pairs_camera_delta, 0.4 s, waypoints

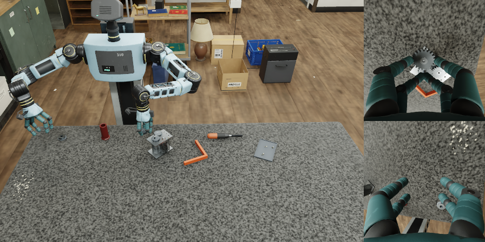R -668 43 1436, 29 86 41, -94 18 29, 59, tips 19 -38 131, 19 38 131, -19 38 131, -19 -38 131. L -178 46 1506, 5 78 63, 17 -62 76, 36, tips 18 25 130, 19 -27 131, -19 -6 130, -19 4 130. Base. Camera 1146, 0 -77 -63

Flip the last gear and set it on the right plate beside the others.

R: position x=+0 y=+0 z=+0 rotation rx=-0.1 ry=-0.2 rz=-0.2 thumb thumb_x=+0 thumb_y=+0 thumb_z=+0 index index_x=+0 index_y=+0 index_z=+0 middle middle_x=+0 middle_y=+1 middle_z=+0 ring ring_x=+0 ring_y=+0 ring_z=+0 | L: position x=+90 y=-1 z=-7 rotation rx=+0.3 ry=+0.8 rz=+0.0 grip=-14 thumb thumb_x=+0 thumb_y=-23 thumb_z=-9 index index_x=-1 index_y=+40 index_z=-19 middle middle_x=+0 middle_y=+33 middle_z=-24 ring ring_x=+0 ring_y=-34 ring_z=-26 | base forward=+0 left=+0 turn_left=+0.0
